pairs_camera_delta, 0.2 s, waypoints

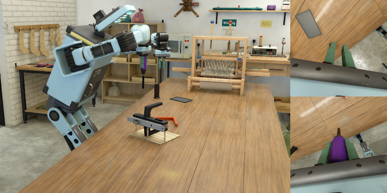R -9 -193 2076, -1 97 24, -50 20 -84, 33. L 116 -213 2369, -1 97 25, -97 5 -26, 17. Base. Camera 637, 1 -97 -24

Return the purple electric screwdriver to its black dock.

R: position x=+0 y=+0 z=-1 rotation rx=+0.0 ry=-0.3 rz=+0.0 grip=-33 | L: position x=+0 y=+0 z=-1 rotation rx=+0.0 ry=+0.1 rz=-0.6 | base forward=-1 left=+35 turn_left=+0.0
